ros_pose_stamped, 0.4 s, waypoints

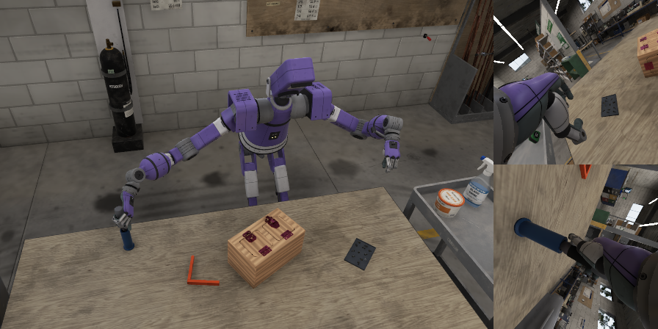R 384 -837 163, 31 -87 -39, 90 39 -17, 0, tips 64 96 80, 22 65 99, 5 49 87, -12 48 85. L 490 370 296, 31 -14 -94, -85 40 -34, 30, tips 16 -16 107, 16 -78 108, 6 -44 74, -10 -40 66. Base. Camera 1539 -609 1386, -73 23 -64, 27 96 3
right_pose: {position: {x: 0.3842, y: -0.8365, z: 0.1625}, orientation: {x: 0.418, y: 0.722, z: -0.358, w: 0.419}}
right_gripper: {position: 0.0000}
right_thumb: {thumb_x: 0.0642, thumb_y: 0.0963, thumb_z: 0.0798}
right_index: {index_x: 0.0223, index_y: 0.0652, index_z: 0.0990}
right_middle: {middle_x: 0.0050, middle_y: 0.0486, middle_z: 0.0870}
right_ring: {ring_x: -0.0117, ring_y: 0.0479, ring_z: 0.0850}
left_pose: {position: {x: 0.4904, y: 0.3700, z: 0.2962}, orientation: {x: -0.530, y: 0.830, z: -0.144, w: 0.095}}
left_gripper: {position: 0.0299}
left_thumb: {thumb_x: 0.0160, thumb_y: -0.0159, thumb_z: 0.1069}
left_index: {index_x: 0.0159, index_y: -0.0778, index_z: 0.1078}
left_middle: {middle_x: 0.0060, middle_y: -0.0437, middle_z: 0.0742}
left_ring: {ring_x: -0.0098, ring_y: -0.0401, ring_z: 0.0660}
base: {forward: 0.0000, left: 0.0000, turn_left: 0.000}

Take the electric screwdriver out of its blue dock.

right_pose: {position: {x: 0.3842, y: -0.8365, z: 0.2025}, orientation: {x: 0.416, y: 0.725, z: -0.356, w: 0.419}}
right_thumb: {thumb_x: 0.0639, thumb_y: 0.0955, thumb_z: 0.0796}
right_index: {index_x: 0.0220, index_y: 0.0587, index_z: 0.0941}
right_middle: {middle_x: 0.0050, middle_y: 0.0449, middle_z: 0.0805}
right_ring: {ring_x: -0.0117, ring_y: 0.0457, ring_z: 0.0798}
left_pose: {position: {x: 0.4893, y: 0.3713, z: 0.2963}, orientation: {x: -0.530, y: 0.830, z: -0.144, w: 0.095}}
left_thumb: {thumb_x: 0.0152, thumb_y: -0.0153, thumb_z: 0.1068}
left_index: {index_x: 0.0160, index_y: -0.0782, index_z: 0.1069}
left_middle: {middle_x: 0.0061, middle_y: -0.0437, middle_z: 0.0735}
left_ring: {ring_x: -0.0098, ring_y: -0.0401, ring_z: 0.0661}
base: {forward: -0.0004, left: 0.0003, turn_left: 0.000}
